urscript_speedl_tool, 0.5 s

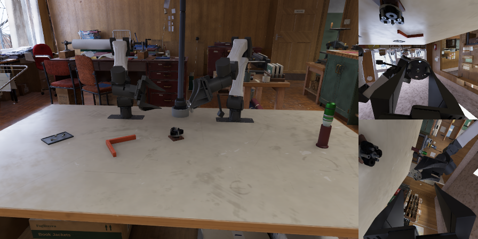R -78 290 1036, 97 12 -21, 20 -85 49, 75. L 50 308 997, -91 31 -27, 20 -23 -95, 56. Camera 476, 0 35 94, 100 0 0

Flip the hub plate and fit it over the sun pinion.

speedl(in_tool([-0.011, 0.027, -0.004, -0.30, 0.12, -0.44]), a=5) # right
rq_move(0) # right
speedl(in_tool([-0.054, -0.039, 0.037, 0.16, -0.42, 0.55]), a=5) # left
rq_move(99) # left
